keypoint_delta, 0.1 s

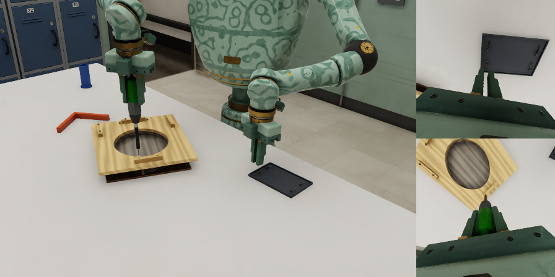R -188 411 1011, 0 100 1, 96 0 -27, 30. L 134 589 1013, -3 100 -2, 58 0 -82, 9. Base. Camera 1402, 0 46 89, 100 0 0

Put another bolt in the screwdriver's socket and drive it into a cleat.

R501504501512500495484501503 L502518492510500501504500508
